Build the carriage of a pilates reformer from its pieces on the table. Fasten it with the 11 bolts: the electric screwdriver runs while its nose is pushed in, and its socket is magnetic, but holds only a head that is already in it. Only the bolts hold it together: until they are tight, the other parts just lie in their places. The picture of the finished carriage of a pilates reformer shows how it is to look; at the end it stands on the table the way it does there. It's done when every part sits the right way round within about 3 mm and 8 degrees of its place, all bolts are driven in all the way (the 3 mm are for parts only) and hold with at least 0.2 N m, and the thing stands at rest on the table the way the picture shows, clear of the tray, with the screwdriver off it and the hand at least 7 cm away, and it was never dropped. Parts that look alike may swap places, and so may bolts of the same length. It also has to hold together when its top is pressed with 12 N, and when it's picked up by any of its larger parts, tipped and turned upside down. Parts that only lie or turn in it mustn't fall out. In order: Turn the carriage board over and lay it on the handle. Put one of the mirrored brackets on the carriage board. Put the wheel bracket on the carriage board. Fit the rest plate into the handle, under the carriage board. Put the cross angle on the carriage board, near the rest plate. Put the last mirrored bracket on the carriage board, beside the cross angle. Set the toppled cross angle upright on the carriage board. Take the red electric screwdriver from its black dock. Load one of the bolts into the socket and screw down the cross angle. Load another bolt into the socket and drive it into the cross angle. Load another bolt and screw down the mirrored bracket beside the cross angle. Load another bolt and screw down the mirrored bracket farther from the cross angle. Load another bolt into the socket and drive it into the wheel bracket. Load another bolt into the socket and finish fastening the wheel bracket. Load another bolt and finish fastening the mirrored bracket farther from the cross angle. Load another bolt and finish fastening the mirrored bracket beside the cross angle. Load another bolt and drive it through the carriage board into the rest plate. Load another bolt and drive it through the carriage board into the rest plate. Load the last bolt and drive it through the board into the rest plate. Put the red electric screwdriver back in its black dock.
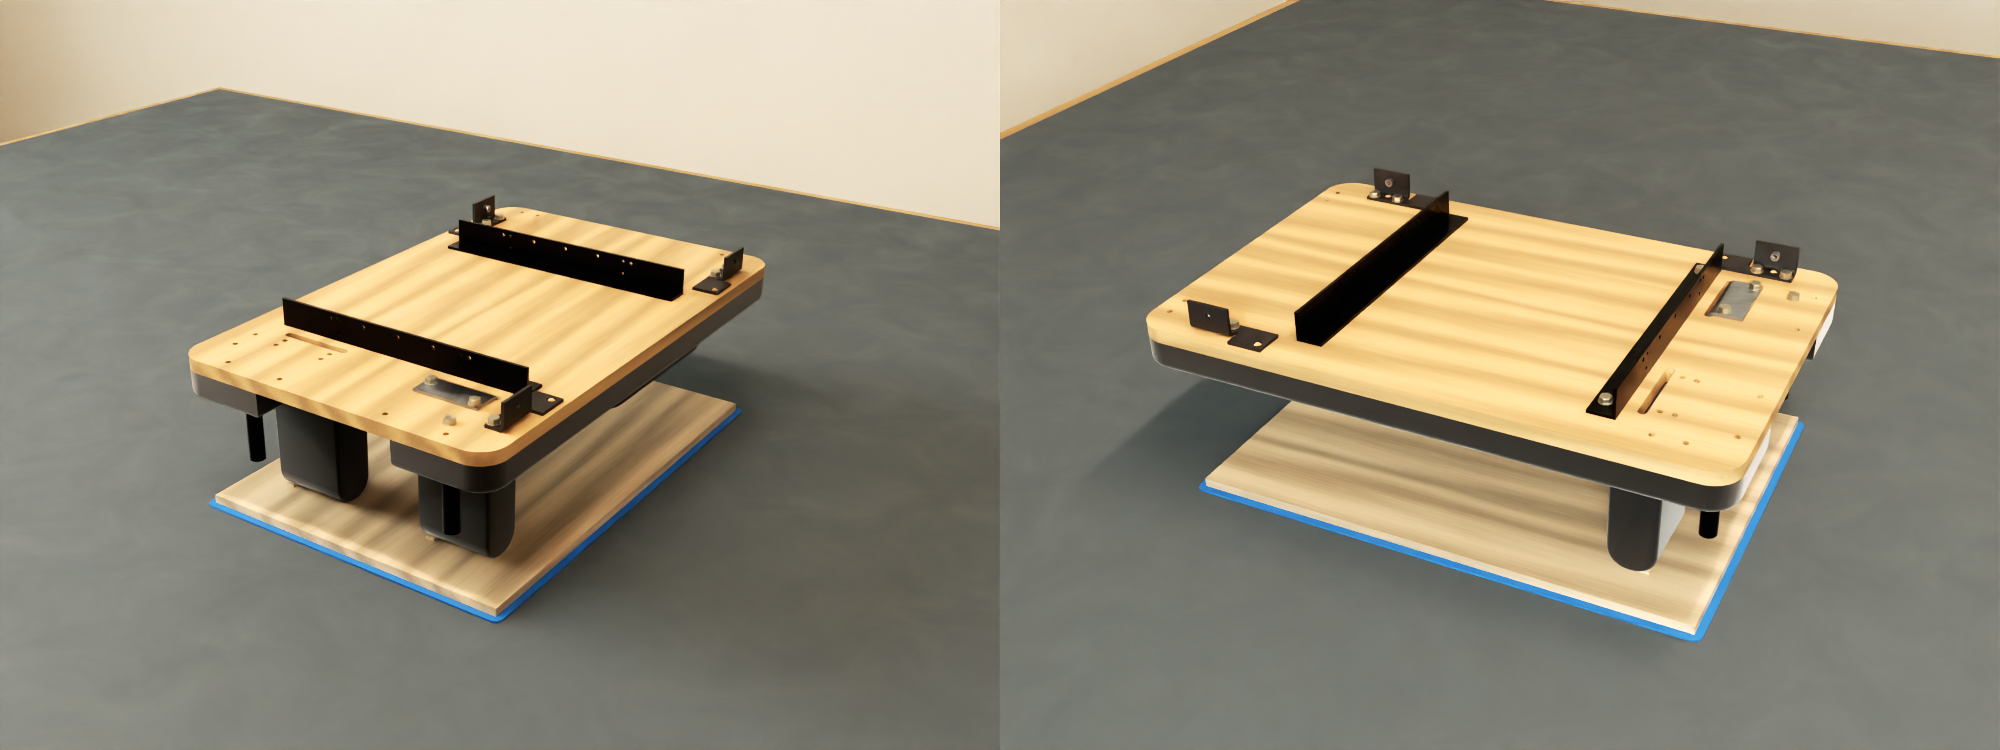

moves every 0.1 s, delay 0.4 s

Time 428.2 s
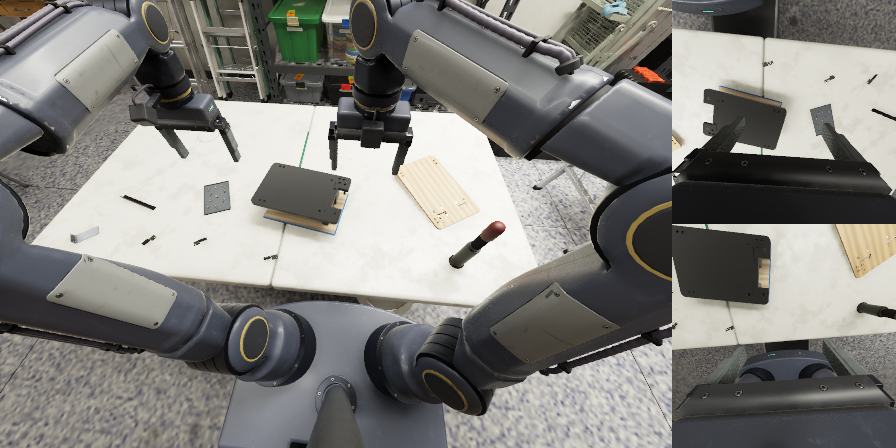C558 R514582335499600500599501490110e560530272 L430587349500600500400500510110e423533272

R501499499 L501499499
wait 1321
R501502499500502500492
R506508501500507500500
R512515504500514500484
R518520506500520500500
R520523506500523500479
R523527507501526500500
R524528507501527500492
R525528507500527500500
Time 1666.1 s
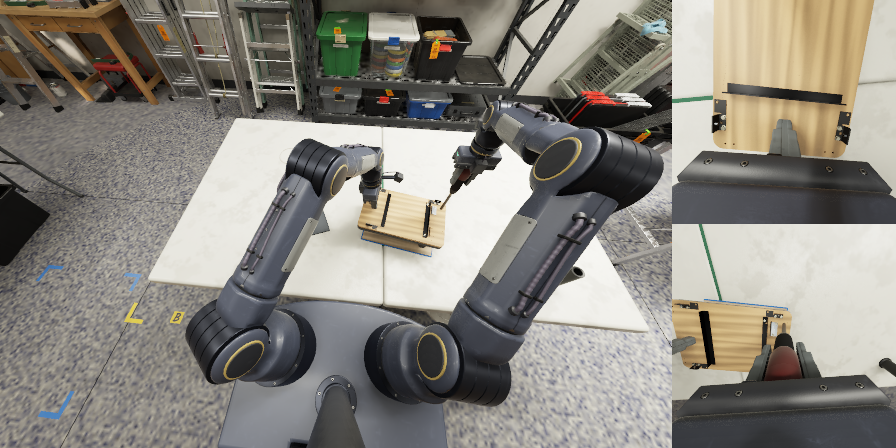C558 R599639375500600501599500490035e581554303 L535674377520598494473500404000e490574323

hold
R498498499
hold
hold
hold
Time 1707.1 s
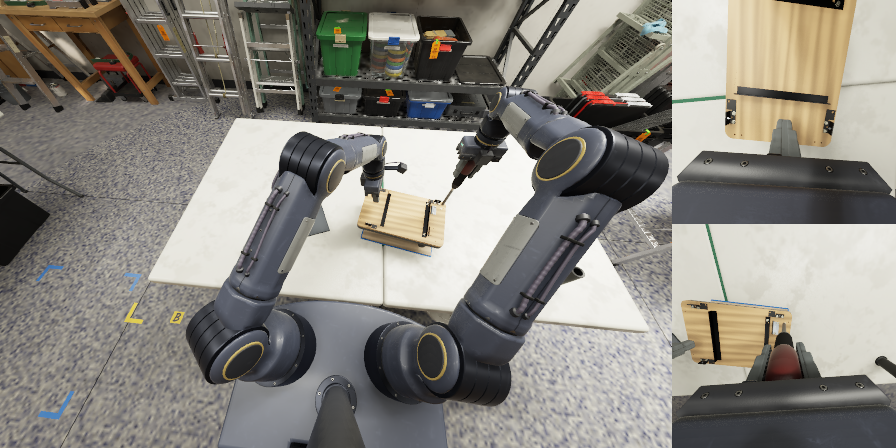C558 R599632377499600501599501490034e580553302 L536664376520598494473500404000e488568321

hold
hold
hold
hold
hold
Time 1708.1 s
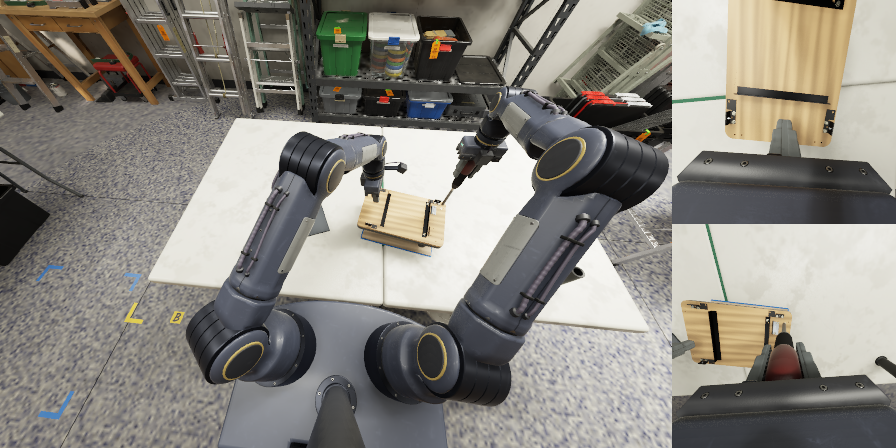C558 R599632377499600501599501490034e580553302 L536664376520598494473500404000e488568321

R499496499
R499488499
R499479499
R498472498
R498471498
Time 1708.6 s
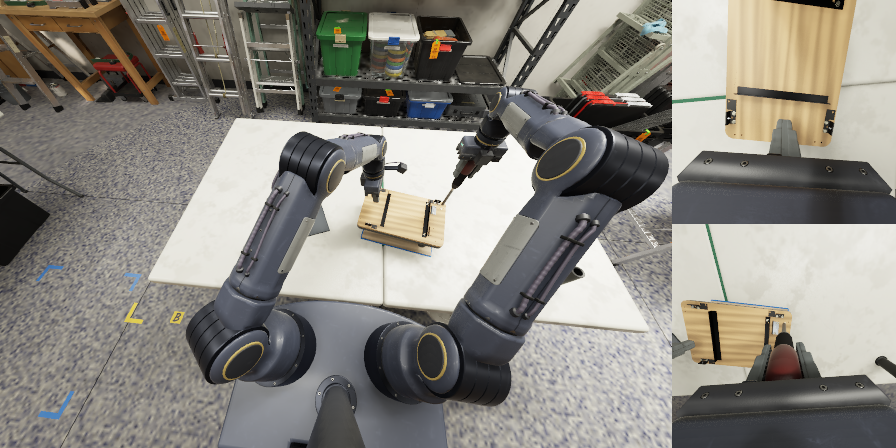C558 R599632377499600501599501490034e580553302 L536664376520598494473500404000e488568321

R500473498
R500479499
R499488499
hold
hold
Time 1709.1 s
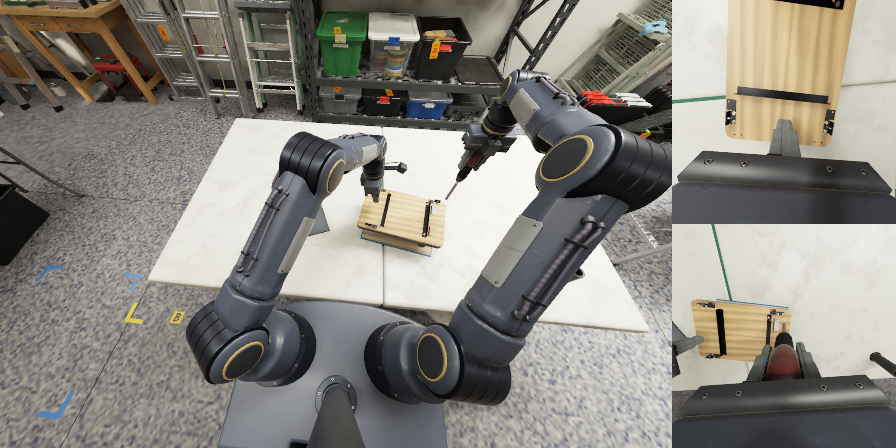C558 R599623376499600501599501490034e580551300 L536664376520598494473500404000e488568321

hold
hold
hold
hold
hold
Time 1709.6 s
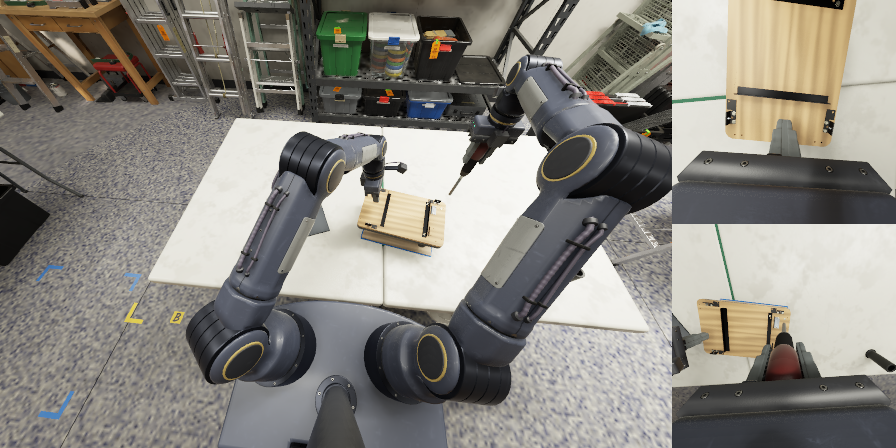C558 R599617376499600501599501490034e579550300 L536664376520598494473500404000e488568321

hold
hold
hold
hold
hold
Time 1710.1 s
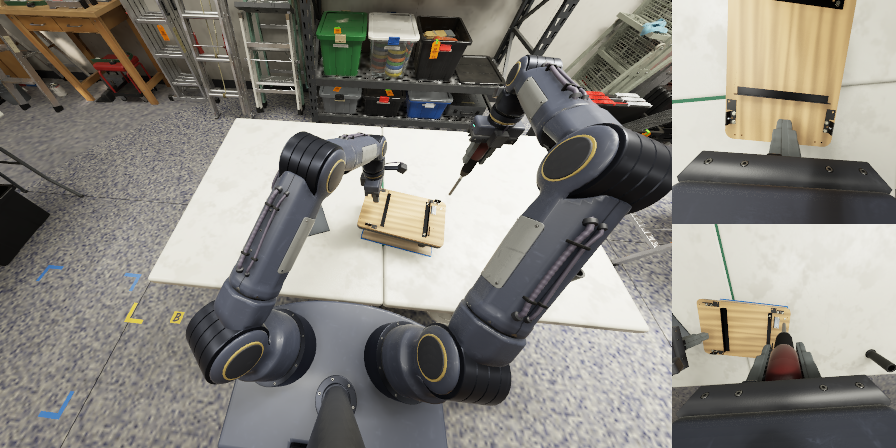C558 R599617376499600501599501490034e579550300 L536664376520598494473500404000e488568321

hold
hold
hold
hold
B500499500
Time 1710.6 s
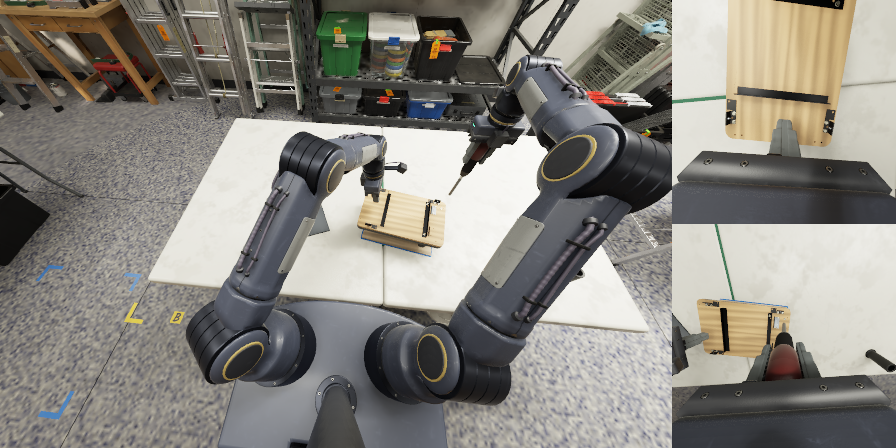C558 R599617376499600501599501490034e579550300 L536664376520598494473500404000e488568321

B500490500
B500476500
L502499499 B500461500
B500450500
B500444500
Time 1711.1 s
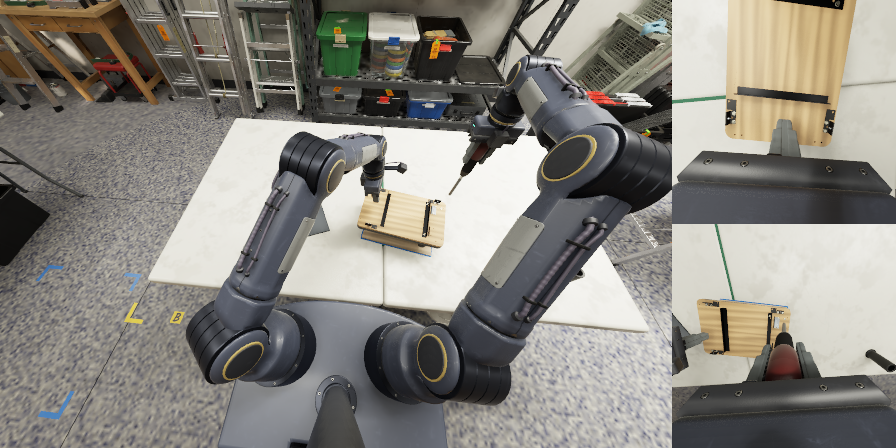C558 R599617376499600501599501490034e579550300 L536664376520598494473500404000e488568321

B499444500
B499451500
B500463500
R495496499500500499500 B500477500
hold
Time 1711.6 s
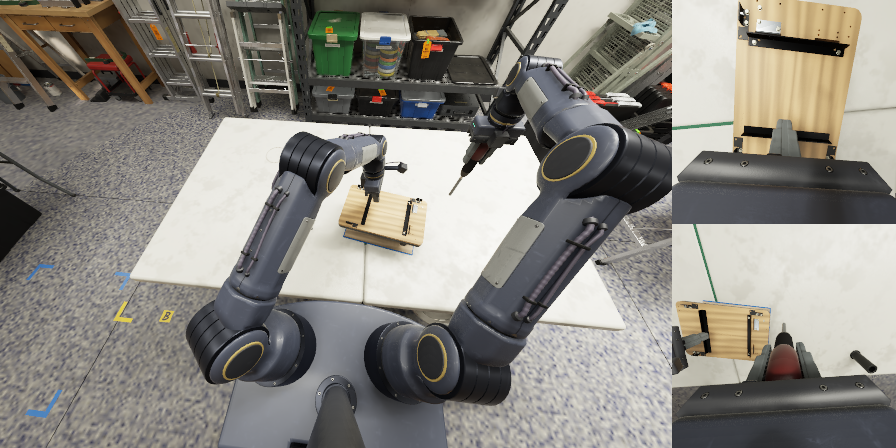C558 R601615377499600501600501490034e581548300 L537662377520598494473500404000e490566321

hold
hold
R501499499
hold
hold
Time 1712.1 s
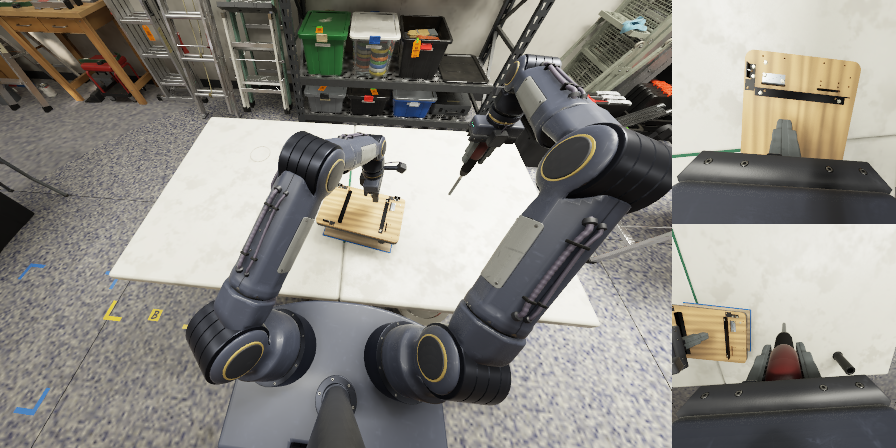C558 R599620377499600501600501490034e578552300 L535666377520598494473500404000e487570321

hold
hold
hold
hold
hold
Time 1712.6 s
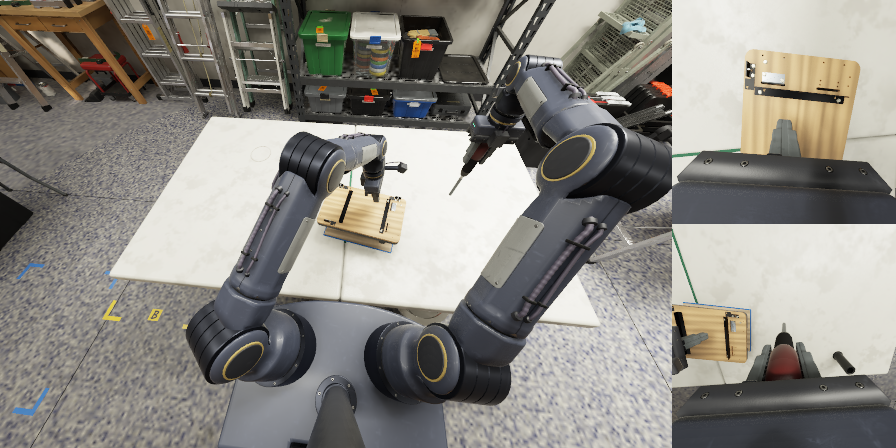C558 R600620377499600501600501490034e580553300 L536666377520598494473500404000e489571321

hold
hold
hold
hold
hold
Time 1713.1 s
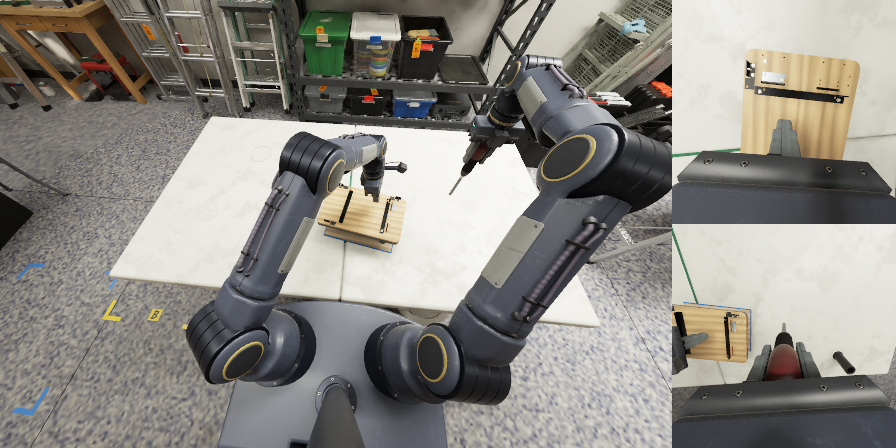C558 R600620377499600501600501490034e580553300 L536666377520598494473500404000e489570321

hold
hold
hold
R499506497501501504500
R500516494503502510500
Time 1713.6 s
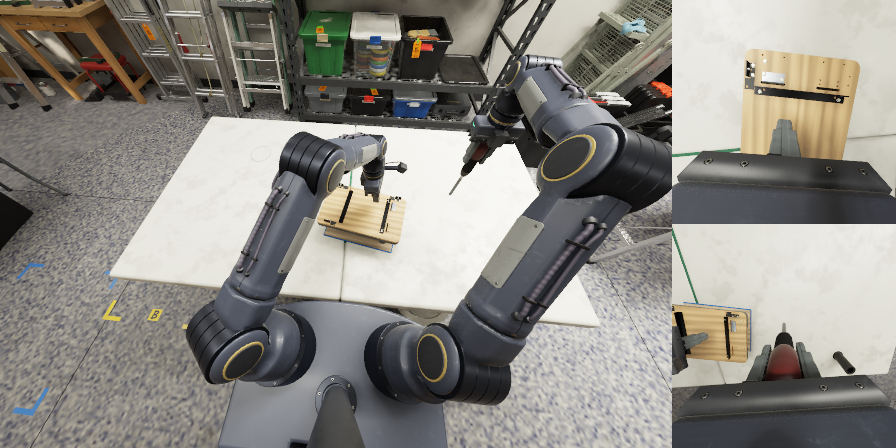C558 R600620377499600501600501490034e580553300 L536666377520598494473500404000e489571321

R502526491505504516500
R503532490506505520500
R503536490506505522500
R503538490506506523500
R503537491506506523500
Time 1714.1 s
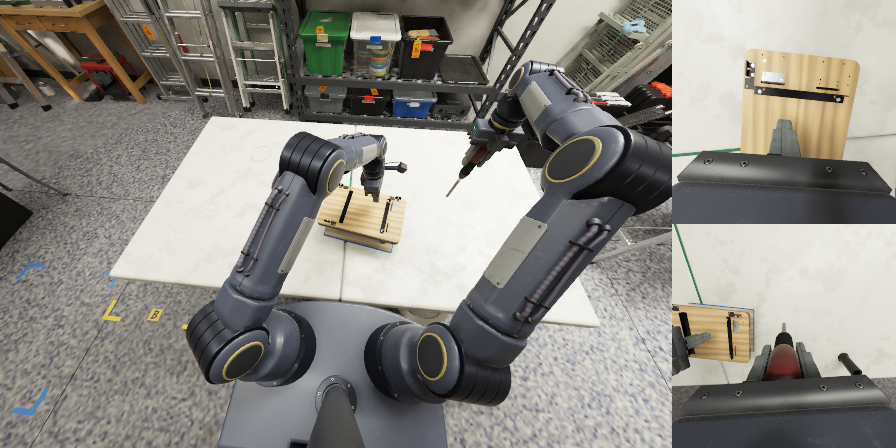C558 R602621372493600503599507489034e584551295 L538664373520598494473500404000e491568317

R502536490507506523500
R501536490507506522500
R501536489507506523500
R501536489507505524500
R502535489506505523500
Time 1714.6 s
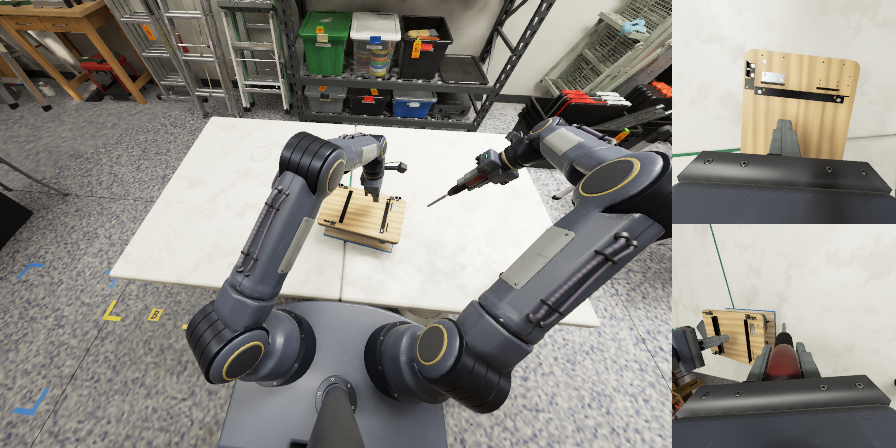C558 R602643372455588516586547482034e598561296 L536666377520598494473500404000e489571321

R502536490506506523500
R503536491506506523500
R504532491506505520500
R505525491505504516500
R503515493503503510500
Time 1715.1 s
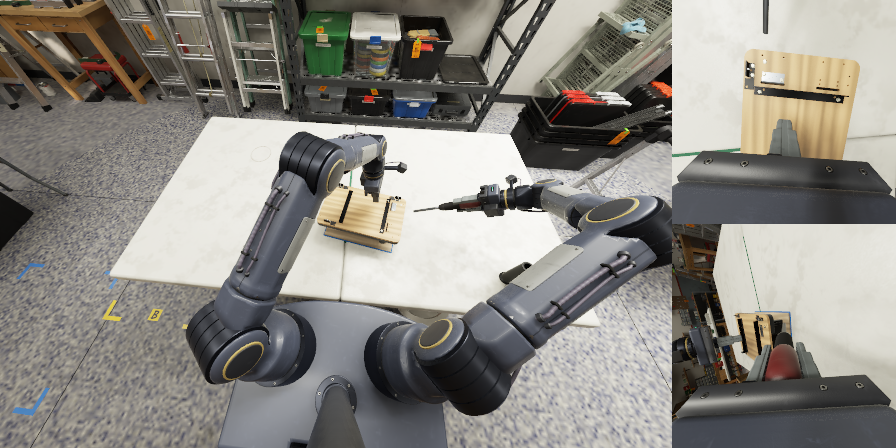C558 R603663367426560531557580483034e616581293 L536666377520598494473500404000e489570321

R500505496
hold
R499498499
hold
hold
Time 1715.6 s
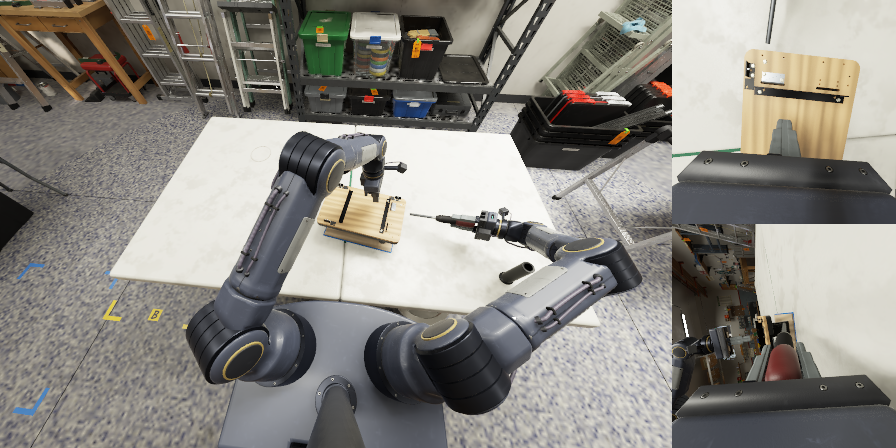C558 R606679363414530542527595487034e625607290 L536666377520598494473500404000e489570321

R499498499501500501500
hold
hold
hold
hold
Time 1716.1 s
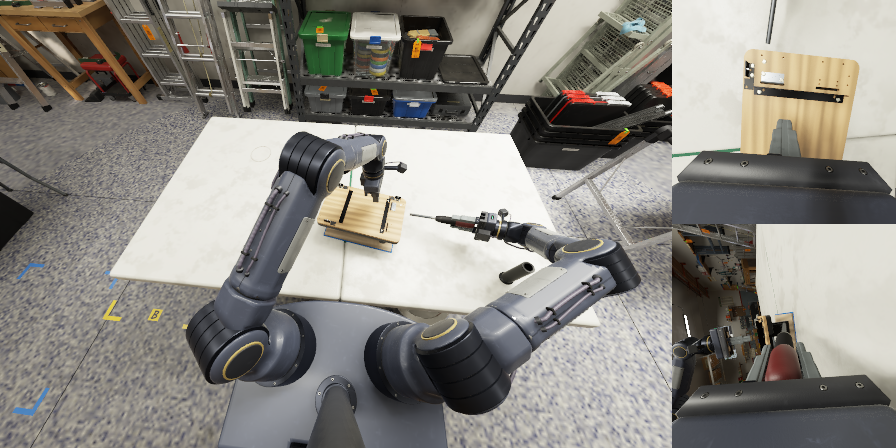C558 R606679363414530542527595487034e625607290 L536666377520598494473500404000e489571321

hold
hold
hold
hold
hold
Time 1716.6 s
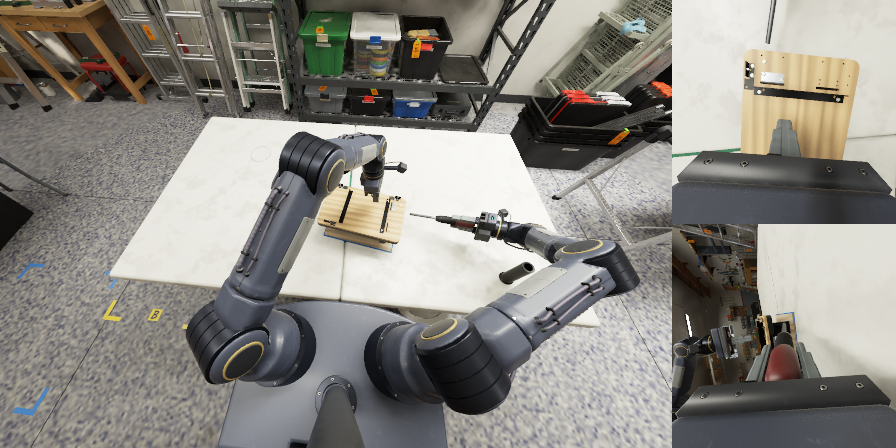C558 R606679363414529542526596487034e625607290 L536666377520598494473500404000e489571321

hold
hold
hold
hold
hold
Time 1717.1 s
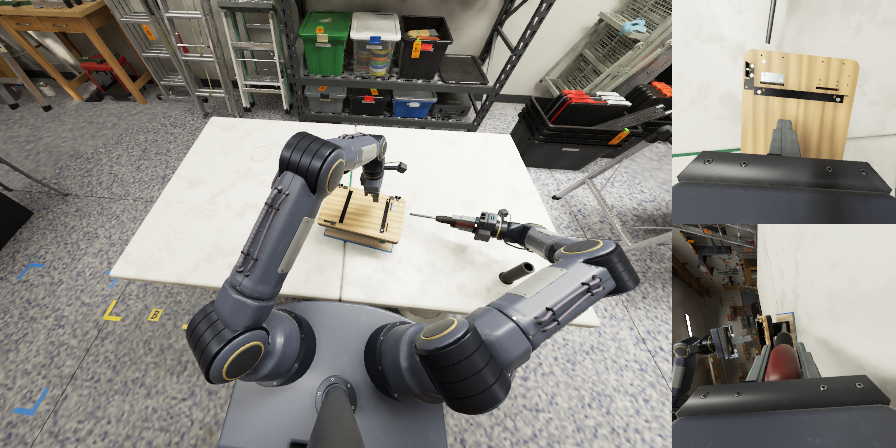C558 R606679363414529542526596487034e625607290 L536666377520598494473500404000e489571321

hold
hold
hold
hold
hold
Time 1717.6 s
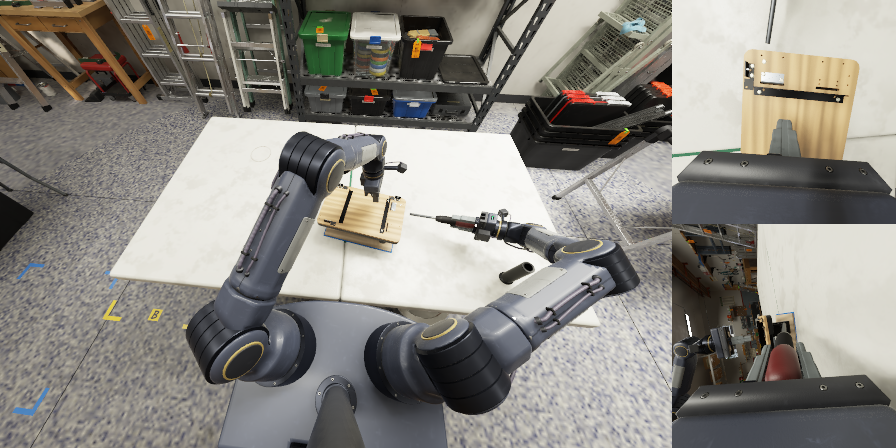C558 R606679363414529542526596487034e625607290 L536666377520598494473500404000e489571321

hold
hold
hold
hold
hold
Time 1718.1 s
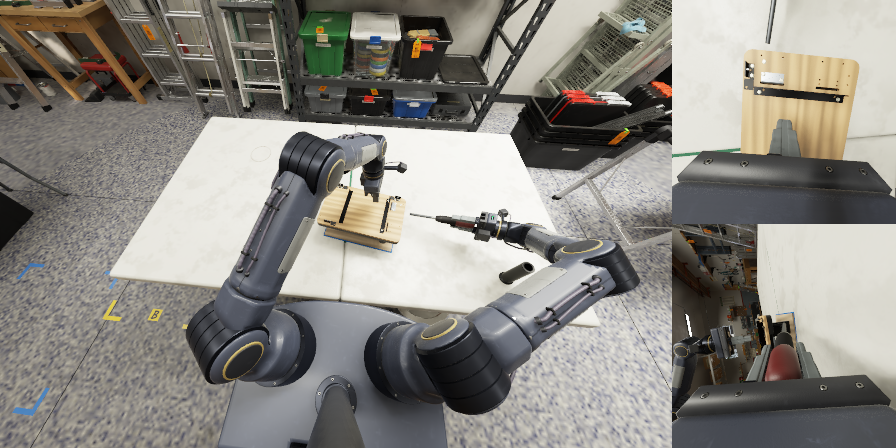C558 R606679363414529542526596487034e625607290 L536666377520598494473500404000e489571321

hold
hold
hold
hold
hold
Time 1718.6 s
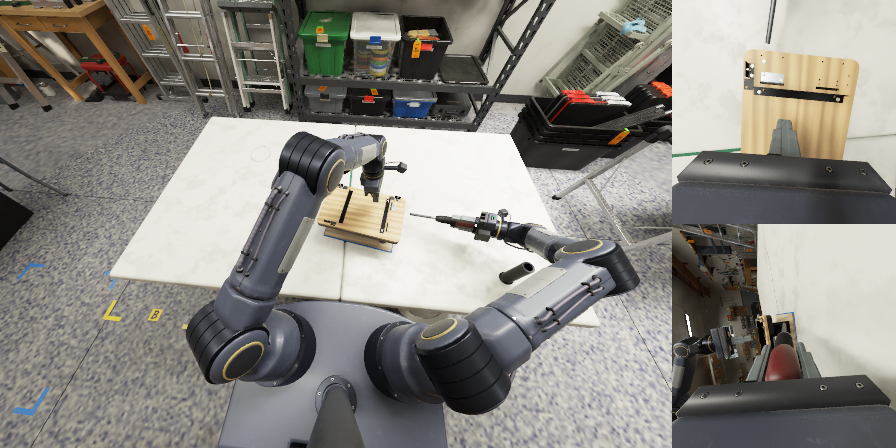C558 R606679363414529542526596487034e625607290 L536666377520598494473500404000e489571321

hold
hold
hold
hold
hold
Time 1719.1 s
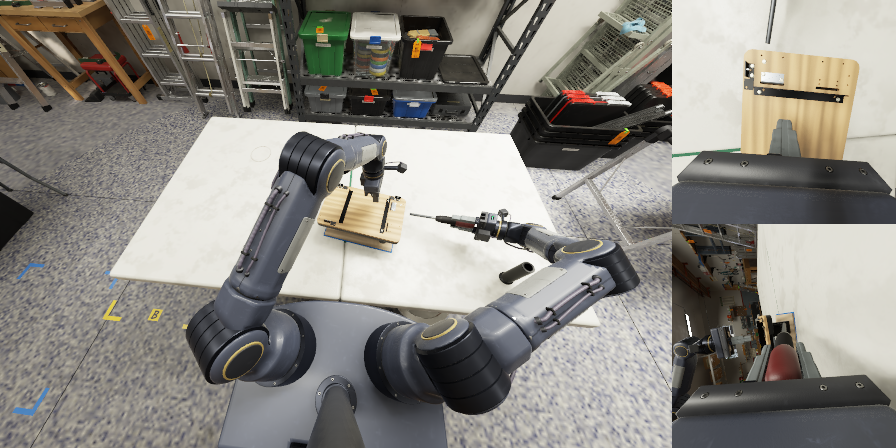C558 R606679363414529542526596487034e625607290 L536666377520598494473500404000e489571321

hold
hold
hold
hold
hold
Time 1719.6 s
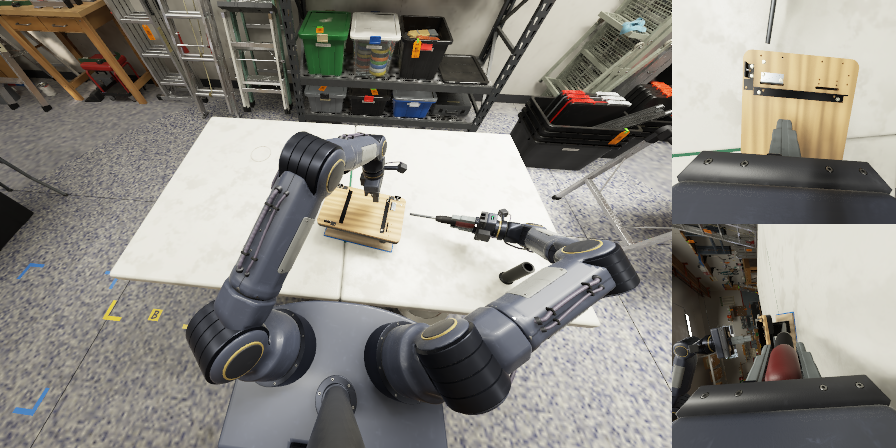C558 R606679363414529542526596487034e625607290 L536666377520598494473500404000e489571321

hold
hold
hold
hold
hold
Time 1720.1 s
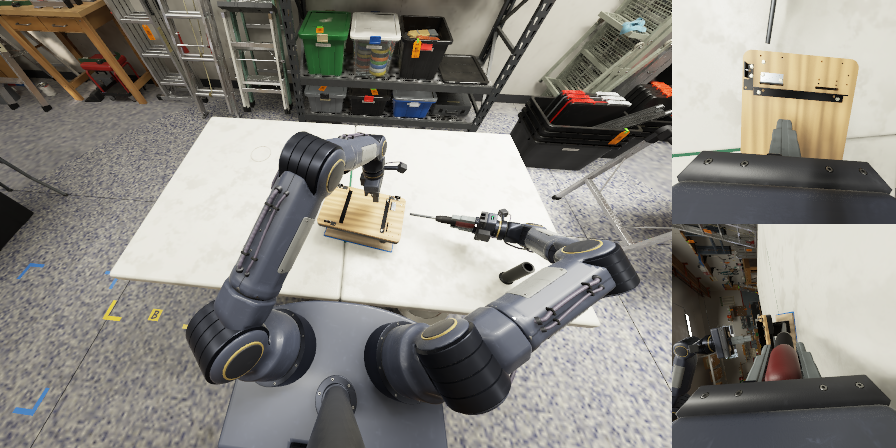C558 R606679363414529542526596487034e625607290 L536666377520598494473500404000e489571321

hold
hold
hold
hold
hold
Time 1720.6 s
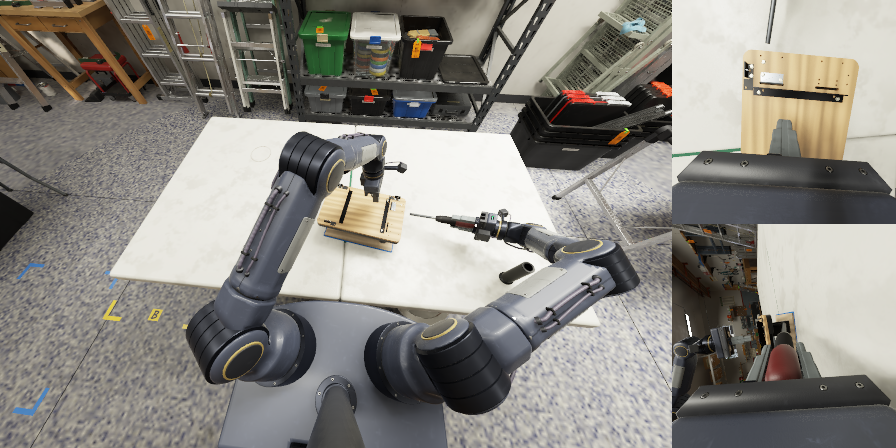C558 R606679363414529542526596487034e625607290 L536666377520598494473500404000e489571321

hold
hold
hold
hold
hold
